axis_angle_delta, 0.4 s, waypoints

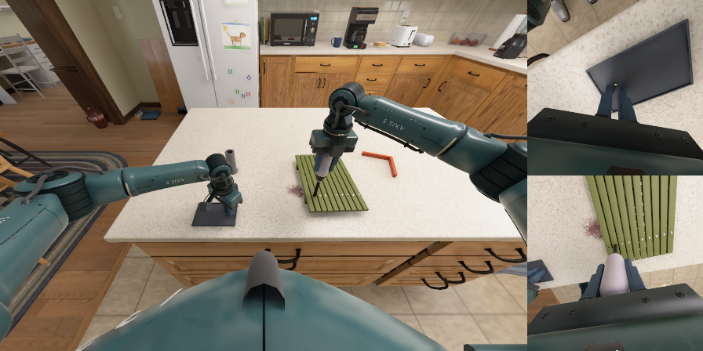R 515 -186 181, 2 0 -100, 4 -100 0, 33. L 464 124 16, 0 0 -100, 62 78 0, 11. Base. Head 0 45. Camera 110 0 546, 71 0 -71, 0 -100 0

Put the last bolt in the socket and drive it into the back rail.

right position: 0.0 0.0 -0.6; rotation: 0.88 -0.45 0.15 0.2; gripper: 0.0
left position: 0.0 -0.1 -0.2; rotation: 0.00 0.00 -1.00 0.5; gripper: 0.0
base: 0.0 0.0 0.0
head: -0.1 0.0
